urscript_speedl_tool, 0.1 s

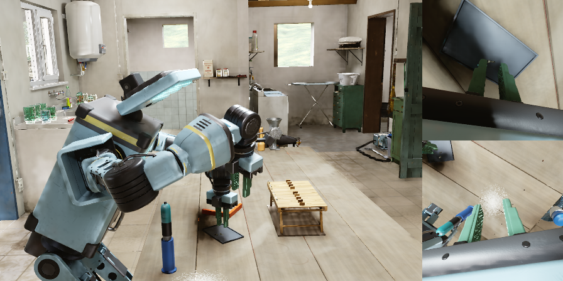R 70 352 1050, -1 94 33, 65 26 -72, 32. L 24 606 1416, 0 100 1, 81 0 -59, 19. Base. Camera 1416, -1 20 98, 100 3 0

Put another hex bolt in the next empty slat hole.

speedl(in_tool([0.000, 0.000, 0.000, 0.00, 0.00, 0.00]), a=5) # right
rq_move(181) # right
speedl(in_tool([0.003, 0.003, 0.076, 0.00, 0.00, 0.09]), a=5) # left
rq_move(211) # left
set_base([0.000, 0.000, 0.00])
